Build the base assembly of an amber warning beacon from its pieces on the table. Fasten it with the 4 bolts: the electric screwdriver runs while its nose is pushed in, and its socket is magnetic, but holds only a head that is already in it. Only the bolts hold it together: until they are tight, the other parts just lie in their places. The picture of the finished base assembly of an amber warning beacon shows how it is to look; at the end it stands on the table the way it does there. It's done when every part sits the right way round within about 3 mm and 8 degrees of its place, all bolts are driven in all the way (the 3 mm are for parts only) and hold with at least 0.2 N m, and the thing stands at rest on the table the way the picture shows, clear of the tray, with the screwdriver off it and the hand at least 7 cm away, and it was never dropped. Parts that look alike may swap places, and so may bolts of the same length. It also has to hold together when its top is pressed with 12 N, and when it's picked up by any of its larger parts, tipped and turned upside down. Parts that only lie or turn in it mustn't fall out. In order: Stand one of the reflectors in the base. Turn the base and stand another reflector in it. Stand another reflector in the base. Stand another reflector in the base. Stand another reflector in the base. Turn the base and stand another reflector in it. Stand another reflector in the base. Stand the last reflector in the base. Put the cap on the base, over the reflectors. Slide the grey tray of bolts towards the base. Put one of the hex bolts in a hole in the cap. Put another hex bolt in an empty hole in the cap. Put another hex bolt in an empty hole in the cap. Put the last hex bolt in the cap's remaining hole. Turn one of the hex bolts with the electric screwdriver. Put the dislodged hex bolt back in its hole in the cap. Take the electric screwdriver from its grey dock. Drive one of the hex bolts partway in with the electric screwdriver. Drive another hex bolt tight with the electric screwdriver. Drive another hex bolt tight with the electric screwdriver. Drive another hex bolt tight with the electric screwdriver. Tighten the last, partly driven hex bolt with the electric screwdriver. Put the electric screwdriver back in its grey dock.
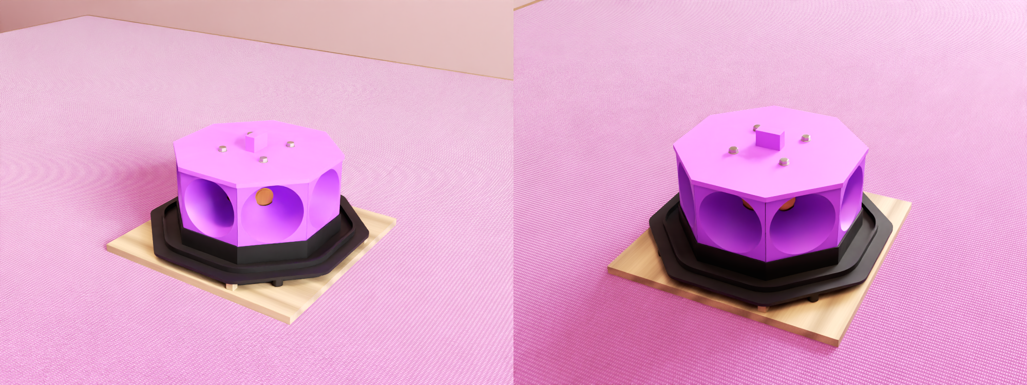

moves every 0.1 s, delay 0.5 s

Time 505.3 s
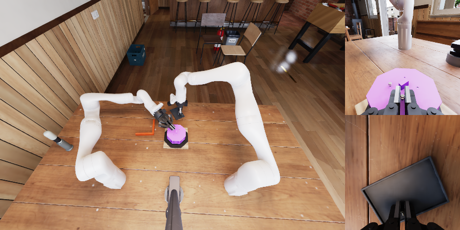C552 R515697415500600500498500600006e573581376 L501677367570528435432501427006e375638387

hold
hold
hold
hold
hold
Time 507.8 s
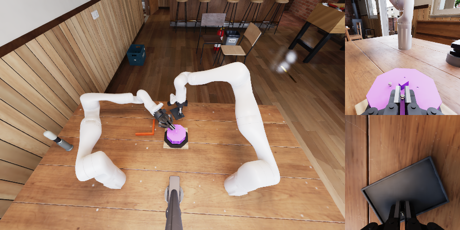C552 R515697415500600500498500600006e573581376 L501677367570528435432501427006e375638387

R500496500 L500500500500500500514
R500489500 L501500500500500500506
R499481500
R499477498500500502500 L500500500
R500477493499500505500 L498500501
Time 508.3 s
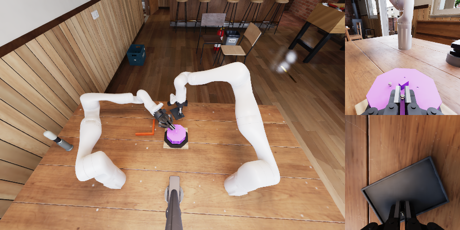C552 R515697415500600500498500600006e573581376 L501677367570528435432501427006e375638387

R501480483498499511500 L497498503
R498482472497499518500e555485492 L496496505
R498485462497498524500 L493492506
R498485457497498527500 L490487509
R499486455497498529500 L485483512501499504500e492480497
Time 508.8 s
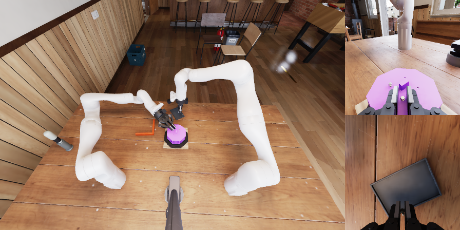C552 R514689414498600500498500600006e574577374 L501677366570528435432501427012e375638387

R499486455497498529500 L479483514503498510503
R499486455497498530500 L472486515505497517500
R498484455497498530500 L467492515507496522500
R499485455497498530500 L463495517508493526500
R499484456497498530500 L461496517509492527496
